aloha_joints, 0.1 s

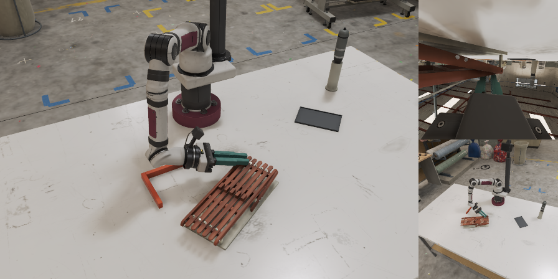R joints 41 66 104 33 99 -18, 336 -10 60, 27 94 -22, -96 29 5, 11. Camera 1057 -483 827, -69 35 -63, 45 89 0
[0.721, 1.154, 1.820, 0.582, 1.720, -0.318, 0.14]

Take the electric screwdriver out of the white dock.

[0.718, 1.126, 1.834, 0.571, 1.728, -0.311, 0.14]
